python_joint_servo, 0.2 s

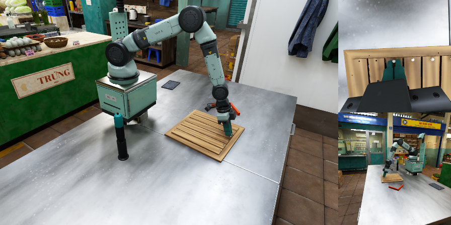R joints -19 58 -5 100 -3 2 16, 546 103 46, 34 2 -94, 7 -100 0, 6. Camera 711 -725 649, -45 72 -53, 84 54 2
arm.servo_j([-0.335, 1.016, -0.091, 1.743, -0.052, 0.041, 0.288])
arm.gripper.move(0.006)

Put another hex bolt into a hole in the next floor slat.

arm.servo_j([-0.335, 1.020, -0.092, 1.742, -0.052, 0.038, 0.288])
arm.gripper.move(0.000)
